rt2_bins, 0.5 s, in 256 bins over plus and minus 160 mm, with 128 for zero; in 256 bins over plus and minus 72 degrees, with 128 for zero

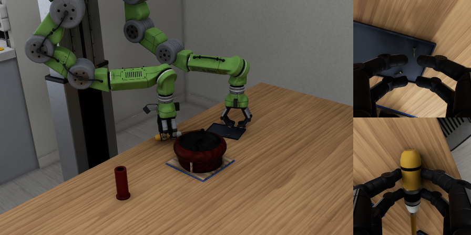R 333 -1 31, 0 -1 -100, -75 67 -1, 22, tips 18 -20 145, 18 18 145, -18 19 144, -18 -20 145. L 541 196 28, 3 -8 -100, 95 32 0, 11, tips 18 14 130, 18 -14 130, -18 -13 130, -18 13 130. Base. Camera 1258 -1321 883, -50 75 -43, 84 54 -4

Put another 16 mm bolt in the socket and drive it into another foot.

0 128 128 128 128 128 128 240 128 128 128 128 128 128 128 128 128 128 128 128 130 130 110 129 128 129 232 128 128 128 128 128 128 128 128 128 128 128 128 128 128 128
